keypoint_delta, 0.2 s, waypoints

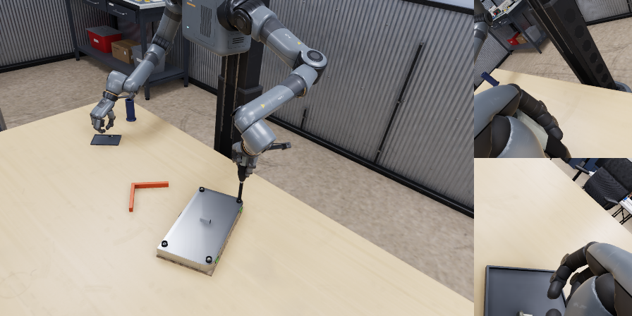R -499 815 1293, -1 100 -3, -53 -3 -84, 3, tips 17 33 107, 25 60 109, 6 44 75, -13 40 66. L 88 671 895, 1 100 3, 32 3 -95, 22, tips 17 -29 123, 25 -65 124, 6 -70 124, -14 -43 56. Base. Camera 848, 5 57 82, 100 -9 0

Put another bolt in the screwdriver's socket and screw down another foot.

R500500499t500500500i500500500m500500500r500500500 L501504500495500515504500486t503467486i501511496m499522490r500500500 B500500500
